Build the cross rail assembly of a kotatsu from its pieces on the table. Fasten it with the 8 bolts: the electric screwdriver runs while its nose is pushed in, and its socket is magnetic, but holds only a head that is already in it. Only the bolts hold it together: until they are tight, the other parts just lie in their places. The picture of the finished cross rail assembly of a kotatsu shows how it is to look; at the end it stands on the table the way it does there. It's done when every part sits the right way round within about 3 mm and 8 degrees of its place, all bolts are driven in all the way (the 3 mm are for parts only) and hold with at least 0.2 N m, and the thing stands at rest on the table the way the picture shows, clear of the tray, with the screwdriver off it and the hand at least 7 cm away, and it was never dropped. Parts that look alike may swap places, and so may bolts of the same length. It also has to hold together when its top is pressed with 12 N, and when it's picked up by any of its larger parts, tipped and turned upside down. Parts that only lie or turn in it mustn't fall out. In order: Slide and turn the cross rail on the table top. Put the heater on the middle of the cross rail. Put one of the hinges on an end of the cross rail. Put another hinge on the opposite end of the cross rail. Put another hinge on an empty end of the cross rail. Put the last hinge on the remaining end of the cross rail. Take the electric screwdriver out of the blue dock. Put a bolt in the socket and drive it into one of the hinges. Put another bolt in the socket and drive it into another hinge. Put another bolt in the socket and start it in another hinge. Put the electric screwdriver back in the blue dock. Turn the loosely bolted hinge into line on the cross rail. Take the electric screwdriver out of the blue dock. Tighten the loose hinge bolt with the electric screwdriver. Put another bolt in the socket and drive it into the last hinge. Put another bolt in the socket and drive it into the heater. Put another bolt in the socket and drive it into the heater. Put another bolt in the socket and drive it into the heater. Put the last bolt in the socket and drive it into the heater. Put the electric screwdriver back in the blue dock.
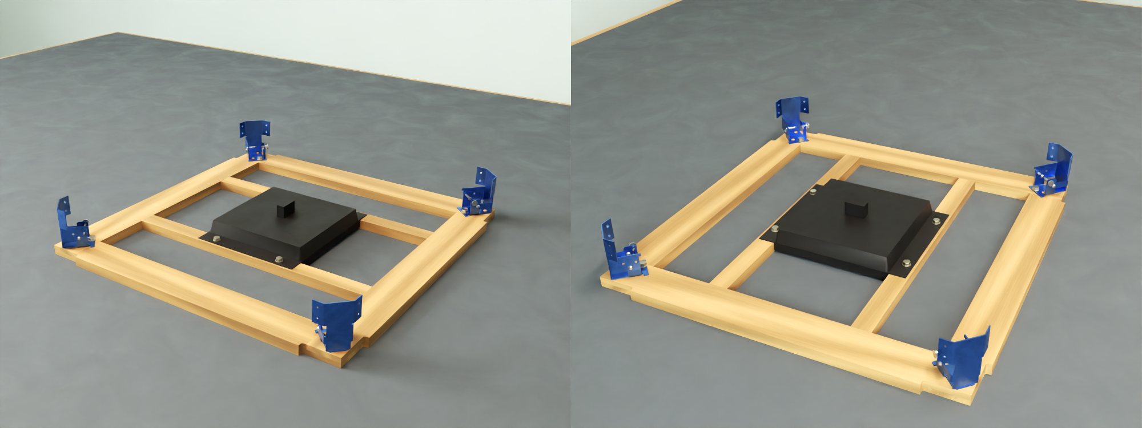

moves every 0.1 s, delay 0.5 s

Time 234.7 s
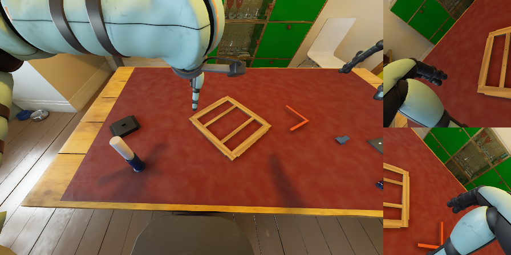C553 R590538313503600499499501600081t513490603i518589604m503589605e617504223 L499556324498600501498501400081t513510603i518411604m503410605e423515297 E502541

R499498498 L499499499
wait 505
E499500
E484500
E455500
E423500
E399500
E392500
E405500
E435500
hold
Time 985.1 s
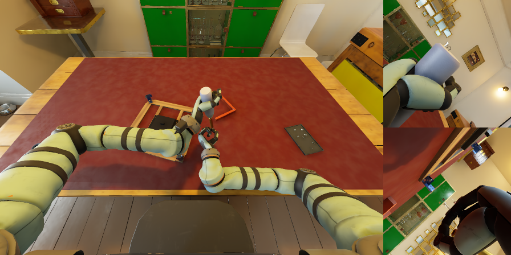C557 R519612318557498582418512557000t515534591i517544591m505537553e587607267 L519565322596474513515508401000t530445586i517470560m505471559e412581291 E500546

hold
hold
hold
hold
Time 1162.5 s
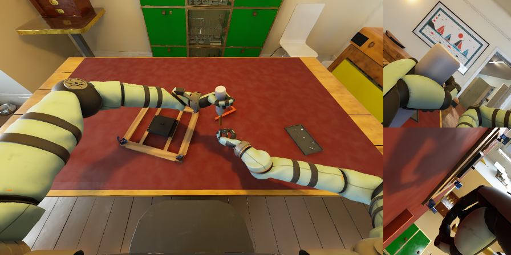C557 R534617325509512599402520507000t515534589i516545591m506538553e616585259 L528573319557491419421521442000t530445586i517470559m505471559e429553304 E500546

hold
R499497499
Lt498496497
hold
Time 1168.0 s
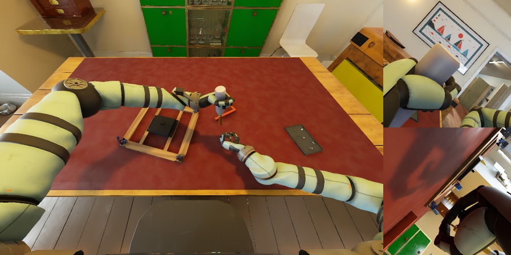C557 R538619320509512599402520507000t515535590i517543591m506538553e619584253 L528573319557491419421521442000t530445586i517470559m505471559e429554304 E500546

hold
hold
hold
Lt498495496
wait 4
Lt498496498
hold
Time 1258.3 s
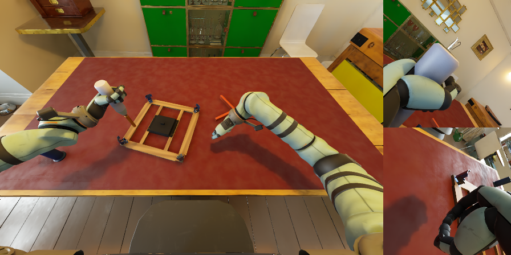C557 R527619321481595525418499443000t515534590i516545591m506537553e600593273 L456563320600492500500507400000t530445586i517470559m505471559e365559243 E500546

R506500500520491514500 L549499490503517500500
R506500500520491514500 L549500490503517500500
R506499500520491514500 L550500492502517499500
R505498500520491514500 L551500492502517499500
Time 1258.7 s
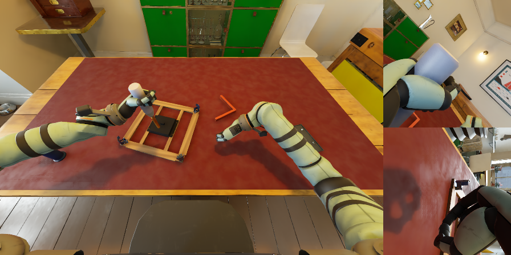C557 R530619321456577547427500431000t515534590i516545591m506537553e600603260 L478564316596489473474511404000t530445586i517470559m505471559e373564262 E500546

R504497500517492512500t500505498 L551501492503517500500
R501493499511495507500 L549502492503516500500
R499490499505498503500 L545504493503514499500m499490488
R499493499 L532507494502510499500
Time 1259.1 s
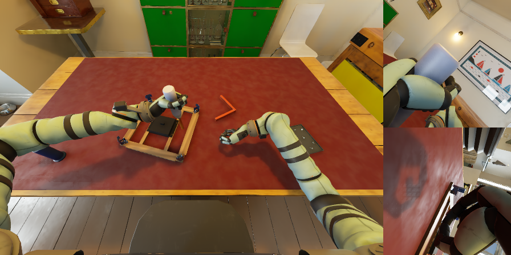C557 R533619321434548558437507422000t515534590i516545591m506537553e597610250 L500565312585487449450515415000t530445586i517470559m505471559e387566281 E500546

L518510496501506500500
Rt501504497 L508511498
L503508499m500490488
L500504499
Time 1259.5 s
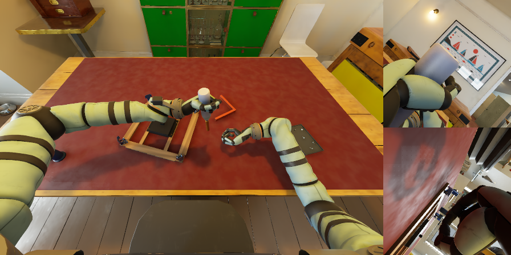C557 R533617321424529559443513419000t515535590i516545591m506537553e594612248 L523567309567488427430520432000t530445586i517470559m504471559e409565296 E500546

R499498499
Lt498495497
hold
Lm501490488
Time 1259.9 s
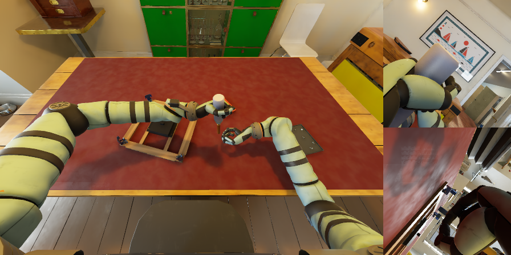C557 R533617321424529559442513419000t515534590i516545591m506537553e594612248 L526572308565488425427520434000t530445586i517470559m504471559e416567298 E500546

L500498499501500500500
hold
hold
L499498498
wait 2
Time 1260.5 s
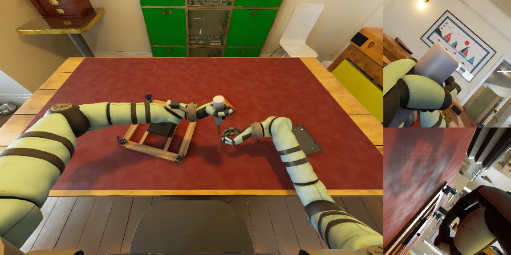C557 R533617321424529559442513419000t515534590i516545591m506537553e594612248 L526573309565488425428520434000t530445586i517470559m505471559e416568298 E500546

hold
hold
hold
Lm500490488
hold
hold
hold
Lm499490489
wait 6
Lm501490488
hold
Lt498496497
hold
hold
hold
hold
hold
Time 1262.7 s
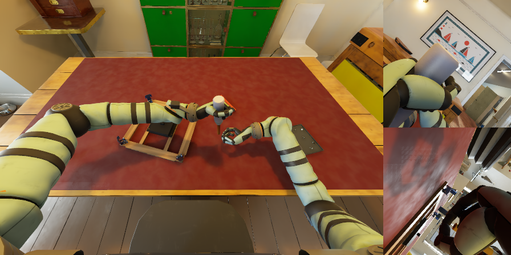C557 R533617321424529559442513419000t515534590i516545591m506537553e594612248 L526573308565488425428520434000t530445585i517470559m505471559e416568298 E500546

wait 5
L498498499501503501500m499490488
L496498499502507501500
L496498498502511500500
L495499498502514500500
L494498499503515500500t499496498
L494498498503515501500
L495498497502512501500m501490489
L497498497502508500500
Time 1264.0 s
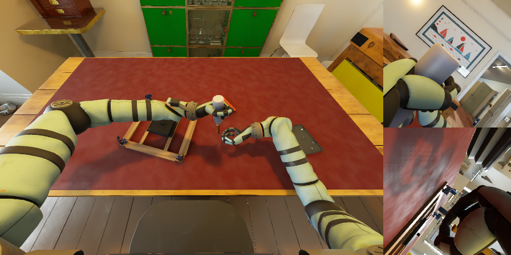C557 R533617321424529559442513419000t515534590i516545591m506537553e594612248 L525573308557489419421521442000t530445585i517470559m504471559e418565300 E500546

hold
L499498499501501500500
hold
hold
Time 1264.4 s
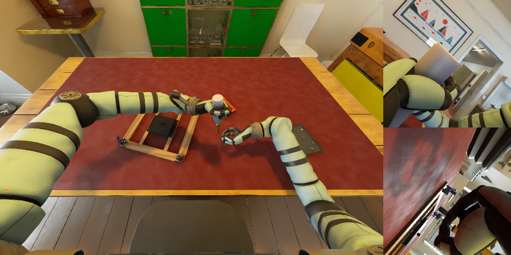C557 R533617321424529559442513419000t515534590i516545591m506537553e594612248 L523573307539492408411521460000t530445585i517470559m504471559e425561302 E500546

Rt501505497
hold
hold
hold
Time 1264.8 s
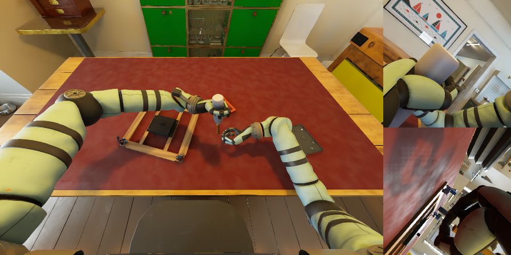C557 R533617321424529559442513419000t515534590i516545591m506537553e594612248 L522573307536492407410522463000t530445585i516470559m505471559e426560302 E500546

hold
Li501492487
hold
Lm500490488
hold
hold
hold
hold
Li502492487
hold
hold
hold
hold
hold
Lt498495497
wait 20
Rt502505497
hold
Lt499495497
hold
hold
hold
hold
Li501492487
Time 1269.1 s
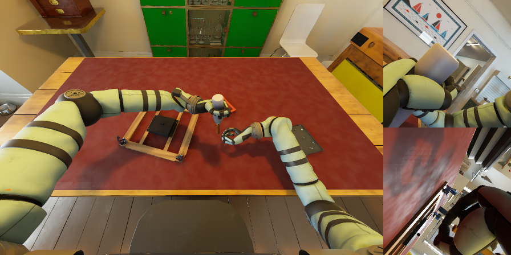C557 R533617321424529559442513419000t516534590i516545591m506537553e594612248 L522573307536492407410522463000t530445585i517470559m505471559e426560302 E500546

hold
hold
hold
hold
Rt500505497
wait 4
Lt498495498
hold
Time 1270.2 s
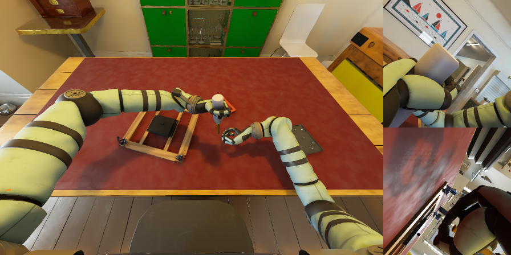C557 R533617321424529559442513419000t516534590i516545591m506537553e594612248 L522573307536492407410522463000t530445585i516470559m505471559e426560302 E500546

R497499498
R493500497 Lt498495497
R489500496
R487500495
R488498496
R492495497
R496493498
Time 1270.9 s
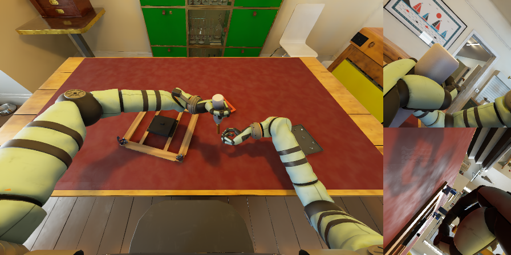C557 R532617321424529559442513419000t516534590i516545591m506537553e593612247 L522573307536492407410522463000t530445586i516470559m505471559e426560302 E500546

Li502493487
Lt498495496
hold
hold
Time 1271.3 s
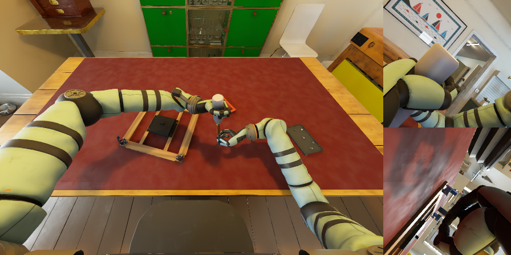C557 R527617320424529559442513419000t516534590i516545591m506537553e591613247 L522573307536492407410522463000t530445586i516470559m505471559e426560302 E500546

hold
R500498499
R500498498
hold
Lt499496498
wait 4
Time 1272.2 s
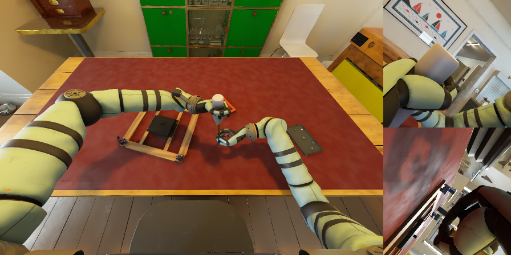C557 R527616319424529559442513419000t516534590i516545591m506537553e592613247 L522573307536492407410522463000t530445585i517470559m505471559e426560302 E500546

hold
R499498499
Ri500496499
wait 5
R499497499i501496498
R498496499
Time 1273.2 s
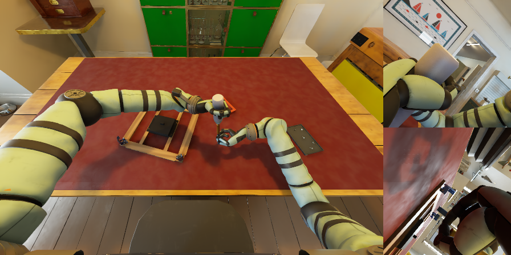C557 R527616319424529559442513419000t515534590i516545591m506537553e592613247 L522573307536492407410522463000t530445586i517470559m505471559e426560302 E500546

R498496499
hold
R499499499
R500501499
R500502499
